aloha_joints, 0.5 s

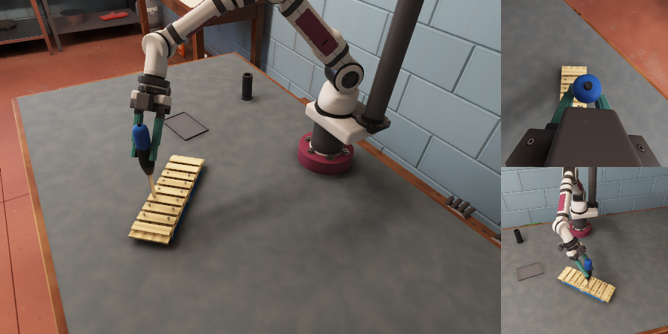R joints 20 39 84 28 58 -106, 535 -61 181, 41 40 -82, 69 -72 0, 34. Camera 667 580 685, -42 -63 -66, -85 53 4
[0.349, 0.673, 1.468, 0.486, 1.004, -1.847, 0.43]

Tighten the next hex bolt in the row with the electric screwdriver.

[0.336, 0.659, 1.449, 0.461, 1.017, -1.803, 0.00]
